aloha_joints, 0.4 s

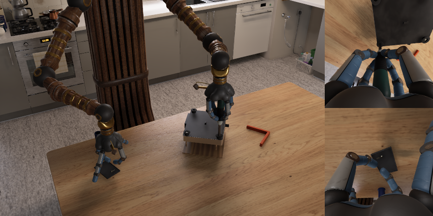R joints 61 49 -96 88 50 -84 170, 649 -332 817, -1 0 -100, -76 -65 0, 16, tips 0 -18 163, 146 0 158, 0 18 163, -146 0 158. L joints 24 55 -59 73 44 -104 32, 806 165 1011, 2 2 -100, -100 2 -2, 23, tips 0 21 177, 15 -4 178, -7 -21 177, -28 6 177. Torso joints 489. Base. Camera 1850 -609 1832, -78 36 -51, 44 90 -4
[0.419, 0.958, -1.030, 1.280, 0.774, -1.807, 0.564, 0.12, 0.000, 0.021, 0.177, 0.015, -0.004, 0.178, -0.007, -0.021, 0.177, -0.028, 0.006, 0.177, 1.064, 0.861, -1.670, 1.529, 0.864, -1.465, 2.972, 0.08, 0.000, -0.018, 0.163, 0.146, 0.000, 0.158, 0.000, 0.018, 0.163, -0.146, 0.000, 0.158, 0.489, 0.000, 0.000, 0.000]

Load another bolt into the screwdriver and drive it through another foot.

[0.410, 0.956, -1.035, 1.258, 0.770, -1.801, 0.560, 0.04, 0.005, 0.000, 0.164, -0.009, 0.001, 0.162, -0.007, 0.017, 0.149, 0.011, -0.003, 0.150, 1.061, 0.861, -1.669, 1.526, 0.866, -1.466, 2.972, 0.08, 0.000, -0.018, 0.163, 0.146, 0.000, 0.158, 0.000, 0.018, 0.163, -0.146, 0.000, 0.158, 0.488, 0.000, 0.000, -0.001]
